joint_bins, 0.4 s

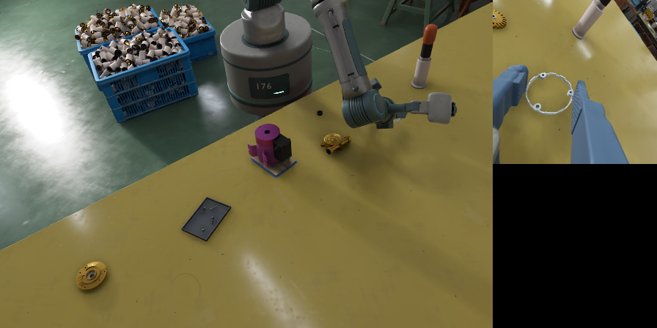R joints -20 58 79 48 80 13, 494 363 67, -59 57 -57, 46 82 35, 66. Torso joints 109. Base. Camera 1356 32 781, -70 -10 -71, -1 99 -13

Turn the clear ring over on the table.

130 119 131 122 120 76 174 128 128 128 128
